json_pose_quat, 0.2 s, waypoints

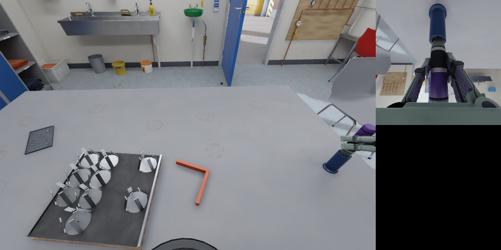R 575 -560 144, 71 2 -71, -3 100 0, 32. Base. Camera 240 -4 544, 74 -3 -67, -4 -100 0
{"arm": {"position": [0.575, -0.560, 0.144], "rotation": [0.383, -0.014, 0.924, 0.007], "gripper": 0.032}, "base": [0.000, 0.000, 0.000]}

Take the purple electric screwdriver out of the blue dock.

{"arm": {"position": [0.574, -0.560, 0.177], "rotation": [0.383, -0.014, 0.924, 0.006], "gripper": 0.020}}
